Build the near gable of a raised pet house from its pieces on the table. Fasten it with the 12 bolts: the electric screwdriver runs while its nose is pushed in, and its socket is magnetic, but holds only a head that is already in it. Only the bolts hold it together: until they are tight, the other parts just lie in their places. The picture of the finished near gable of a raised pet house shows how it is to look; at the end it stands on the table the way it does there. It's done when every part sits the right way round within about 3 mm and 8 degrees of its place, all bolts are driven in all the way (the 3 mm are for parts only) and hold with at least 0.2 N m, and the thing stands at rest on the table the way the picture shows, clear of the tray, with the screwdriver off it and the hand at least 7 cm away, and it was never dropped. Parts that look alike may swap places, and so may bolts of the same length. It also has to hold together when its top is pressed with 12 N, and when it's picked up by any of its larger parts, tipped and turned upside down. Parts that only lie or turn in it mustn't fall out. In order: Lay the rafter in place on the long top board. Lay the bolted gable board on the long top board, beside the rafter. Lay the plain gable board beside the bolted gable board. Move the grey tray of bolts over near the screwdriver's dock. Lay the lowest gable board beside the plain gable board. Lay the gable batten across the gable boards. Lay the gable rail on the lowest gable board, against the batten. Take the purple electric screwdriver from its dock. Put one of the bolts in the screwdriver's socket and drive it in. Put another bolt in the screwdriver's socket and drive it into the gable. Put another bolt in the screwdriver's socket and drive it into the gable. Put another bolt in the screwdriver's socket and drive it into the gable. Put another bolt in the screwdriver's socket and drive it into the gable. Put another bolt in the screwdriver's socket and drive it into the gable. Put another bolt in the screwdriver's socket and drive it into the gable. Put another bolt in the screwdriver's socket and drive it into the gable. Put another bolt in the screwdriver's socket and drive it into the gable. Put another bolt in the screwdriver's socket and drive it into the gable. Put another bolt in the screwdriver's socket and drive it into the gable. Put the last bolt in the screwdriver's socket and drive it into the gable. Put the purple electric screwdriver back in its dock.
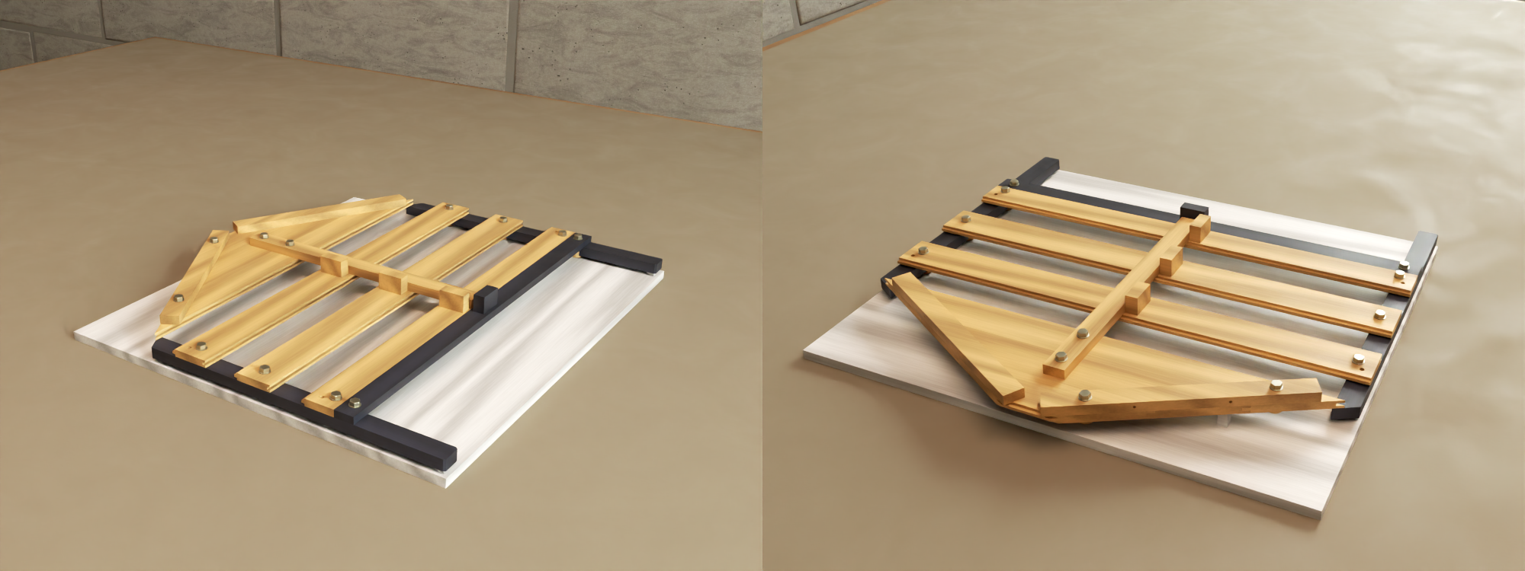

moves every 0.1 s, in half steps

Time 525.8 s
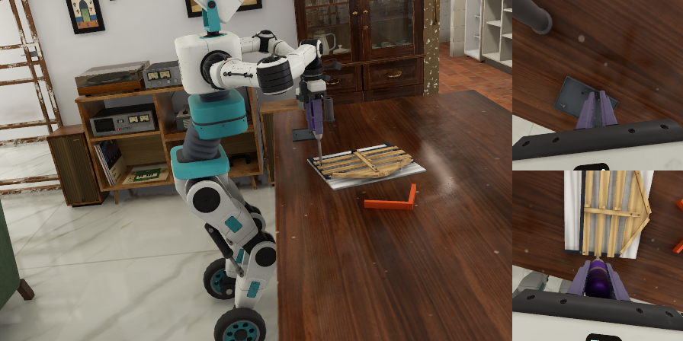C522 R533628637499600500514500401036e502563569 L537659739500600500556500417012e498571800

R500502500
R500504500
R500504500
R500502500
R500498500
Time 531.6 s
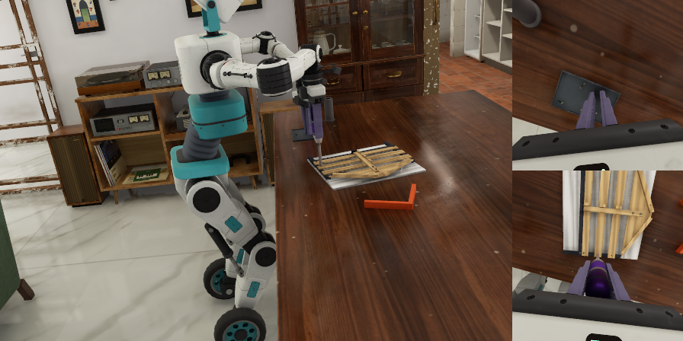C522 R533631638500600500514500401036e502564569 L533661737500600500549500413012e498572800

L500508500
L500508500
L500508500
R500508500
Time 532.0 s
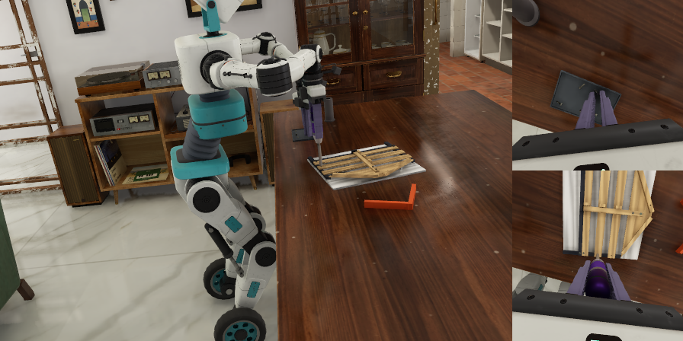C522 R533632637500600500514500401036e502565569 L532663737500600500549500413012e498573800

L503502500
R502508501 L503502500500500500494
hold
hold
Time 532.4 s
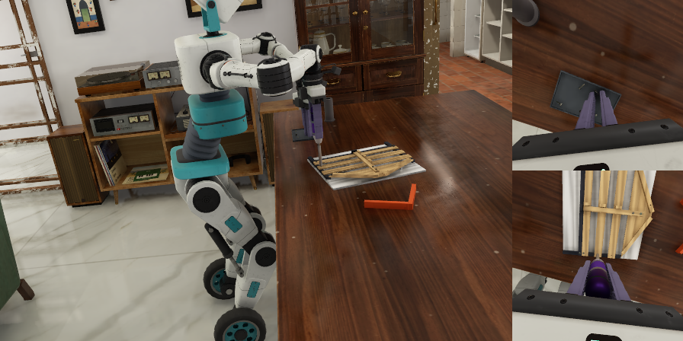C522 R533632638500600500514500401036e502564569 L533663737500600500549500413012e498573800

hold
hold
hold
L500502500
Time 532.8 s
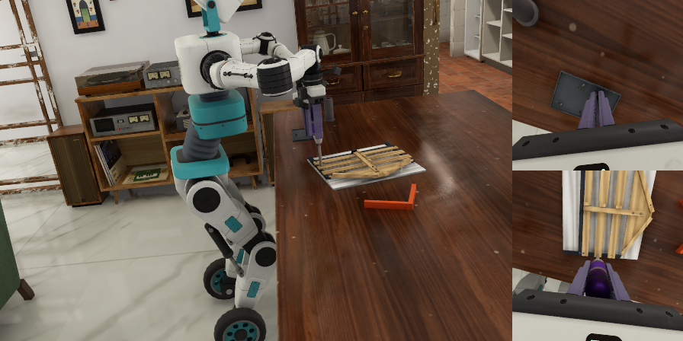C522 R533632638500600500514500401036e502565569 L533663737500600500549500413006e498573800

hold
R501508498
hold
hold
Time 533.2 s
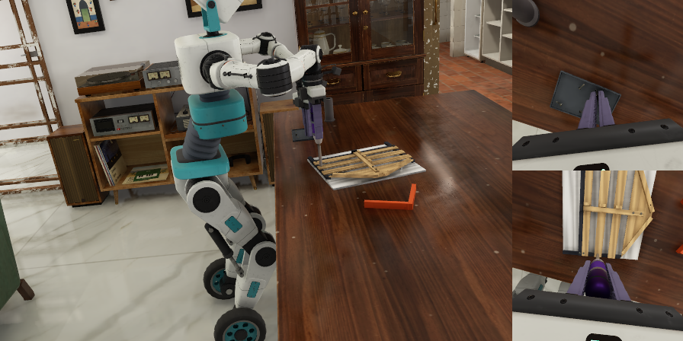C522 R533632637500600500514500401036e502565569 L533663737500600500549500413006e498573800

hold
hold
R503508500 L498500499
L496498499
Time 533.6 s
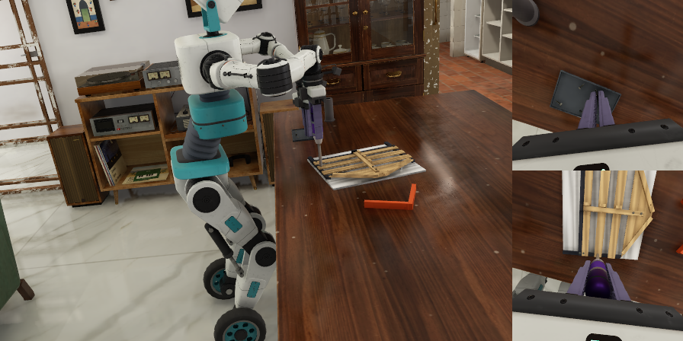C522 R533632638500600500514500401036e502565569 L532663737500600500549500413006e498573800

L494498501
L492498501
L487498500
R500508500 L487498500
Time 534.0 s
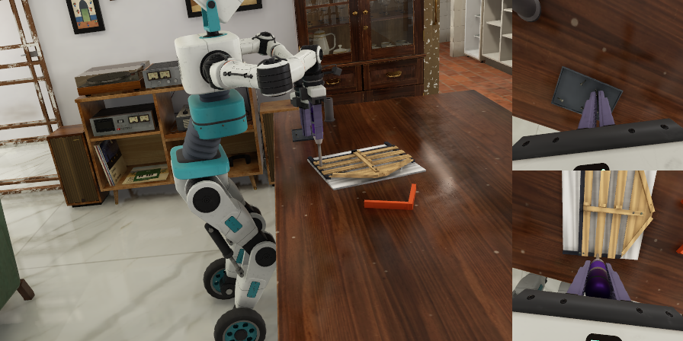C522 R533632638500600500514500401036e502565569 L530662737500600500549500413006e497573801

L490500500
L492502501
R503508500 L494502501
L497502497500500500506
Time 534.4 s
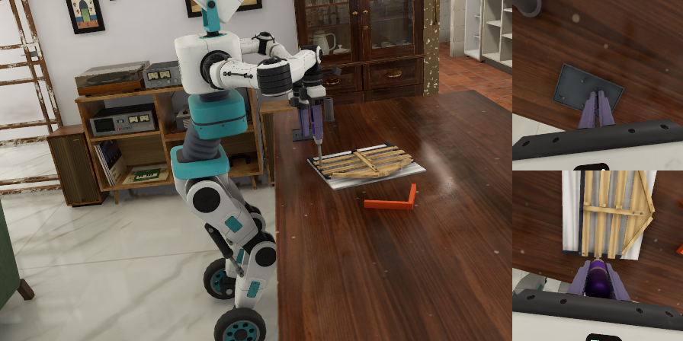C522 R533632638500600500514500401036e502565569 L528663737500600500549500413006e497573802

hold
hold
hold
hold
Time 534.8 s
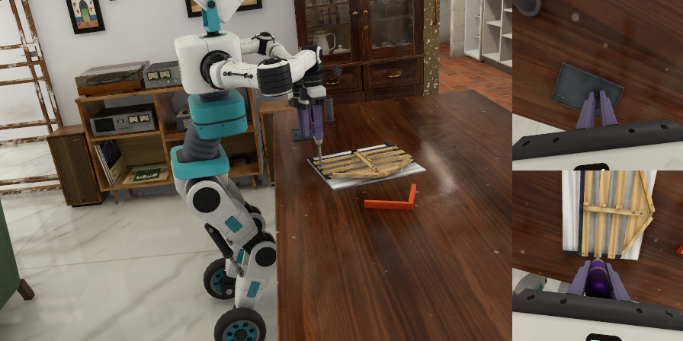C522 R533632638500600500514500401036e502565569 L528663737500600500549500413012e497573802

hold
hold
hold
hold
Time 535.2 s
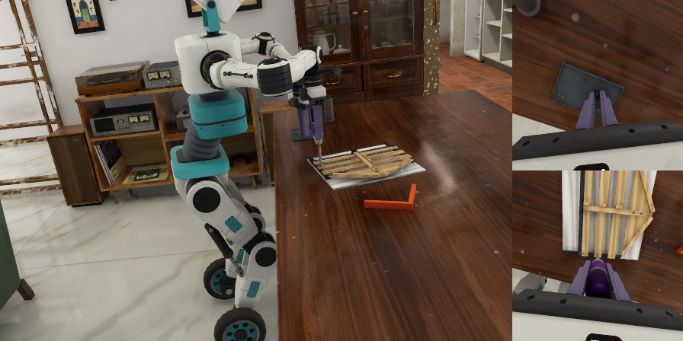C522 R533633638500600500514500401036e502565569 L528663737500600500549500413012e497573802

R502508501
hold
hold
L502498501500500500497
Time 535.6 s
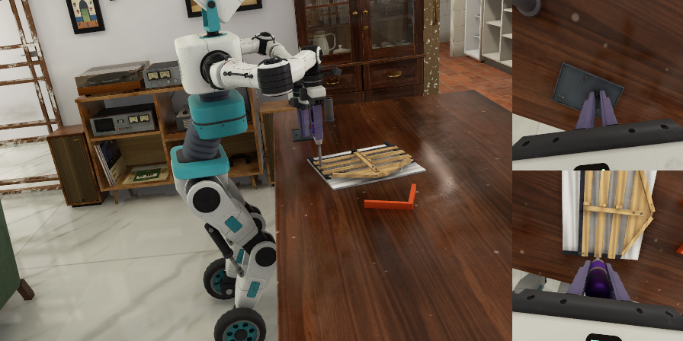C522 R533633638500600499514499401036e502565570 L528663737500600500549500413012e497573802

R501508498 L502488501500498500500
L503482503500494500507
L511484506500484500500
L517490511502478501500
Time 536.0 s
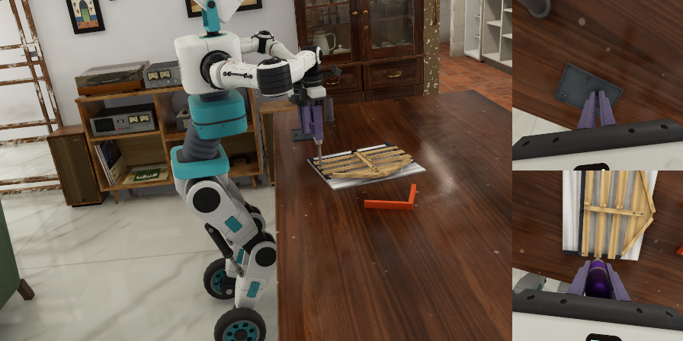C522 R533633638500600500515500401036e502565569 L530659738501600500556500417008e496572802

L519494515500476503500
L517496511499478502500
L511498506500486500500
hold
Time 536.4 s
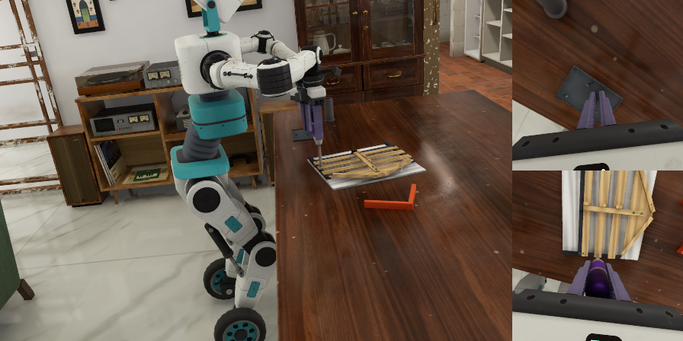C522 R533633638500600500514500401036e502565569 L532659740500600500566501425009e496572803

hold
hold
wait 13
L500506500500504500500
L500514500500510500500
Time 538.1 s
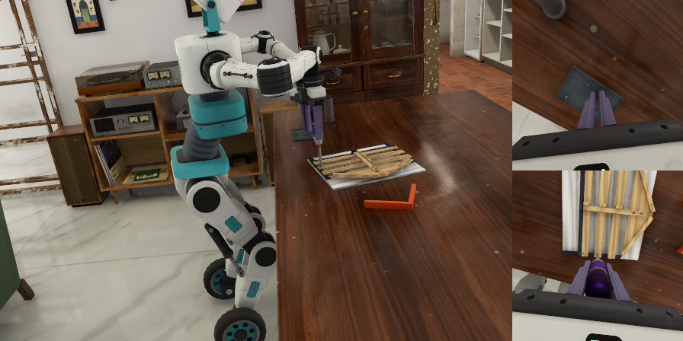C522 R533633638500600500514500401036e502565569 L532659740500600500565501424009e496572803

L502516501500508500500
L503514500
L501512498
L500508500
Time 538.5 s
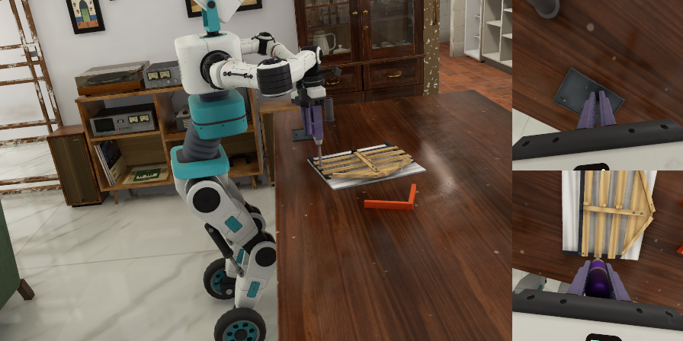C522 R533633638500600500514500401036e502565569 L533662740500600500563500422009e496573802

R500504500 L499508502
R502500501 L500508500
R508500506494500508500 L500506500
R517500514483500517500 L500504500500502500496
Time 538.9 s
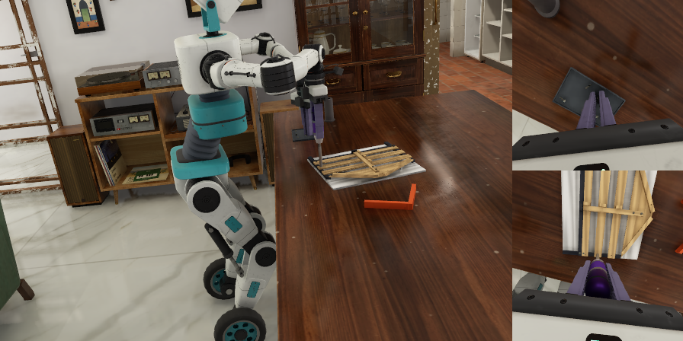C522 R534632638495600496514497401036e505564571 L532663740500600501563500422009e496574802

R523504519480500522500
R523506519480502522500 L500504500500500500500
R523508519478500521500
R523510519478500521500 L500504500500500500497
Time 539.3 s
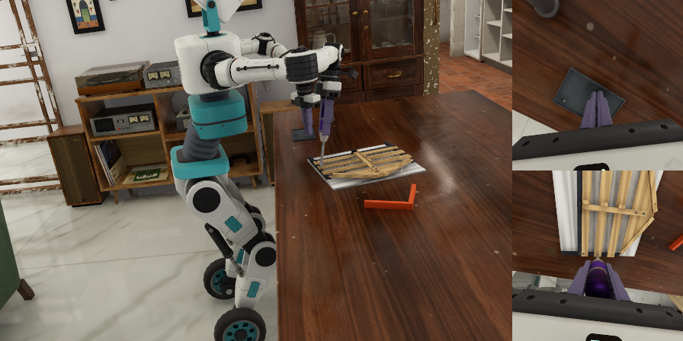C522 R539633643477595480516483403036e522563586 L532663740500600500562500422002e496574802

R516502513486500511500
R505492504496500502500
R502470501
R501454506e501466506
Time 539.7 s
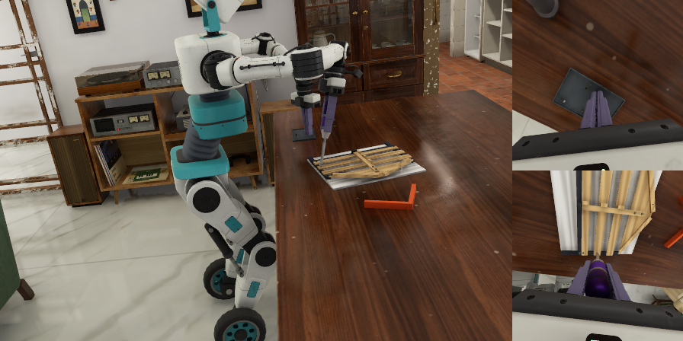C522 R540629644474594476516480403036e526562592 L532663740500600501562500422002e496574802

R502448530501498498500e506452521
R504450555505498494500
R503456575508496491500 L500490500
R504462591510496490500 L500472500500498500500e499478502
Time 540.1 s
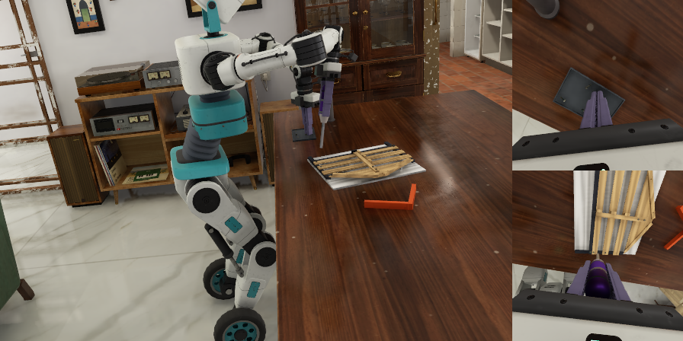C522 R541619657480596479518483403036e529554599 L532661740500600500562500422002e496574802

R504470596512498489500 L501462496497488503500
R505472599513498487500 L504466488492478506500
R506474598513496487500 L509474476484454513500
R506468598513496487500 L516474464476430517500
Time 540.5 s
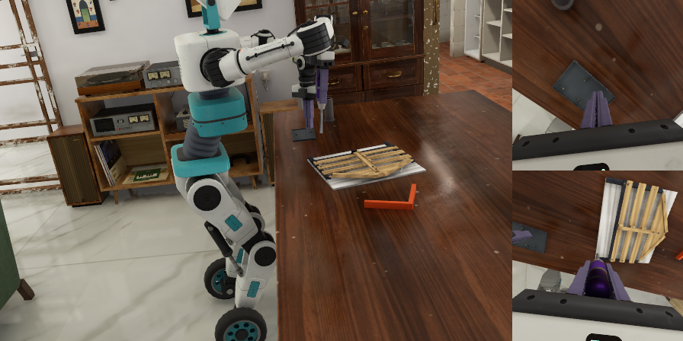C522 R542613679489599488519490402036e534549612 L534654736494599491581500441002e496571803

R504468596512496489500 L523478456470418517500
R503468598512496489500 L528478453466414513500
R504470596513498487500 L528480453460420508500
R502472589513498487500 L527480455455430502500e456524544
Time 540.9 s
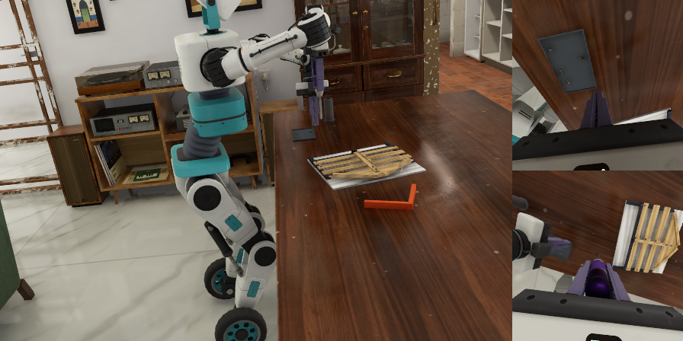C522 R543607700498600496520497402036e536545627 L540650726499592462600500499002e492575807

R499488564509498492500e496492540 L522482454448446497500
R499506533505498497500 L518480450441462490500
R501510511 L513480449433480487500
L506484451429496486500
